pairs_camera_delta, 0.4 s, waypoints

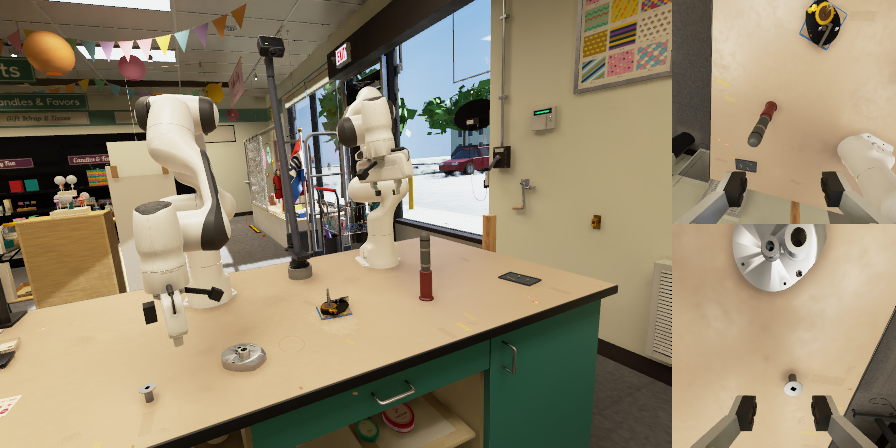R -347 239 739, 8 98 19, 51 13 -85, 46. L 158 -101 1060, 16 97 15, -64 -1 77, 62. Camera 1227, -7 -98 -18

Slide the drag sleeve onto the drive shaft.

R: position x=-50 y=+13 z=-47 rotation rx=+0.5 ry=+7.6 rz=+1.4 | L: position x=+0 y=+0 z=+0 rotation rx=+0.0 ry=+0.0 rz=-0.1
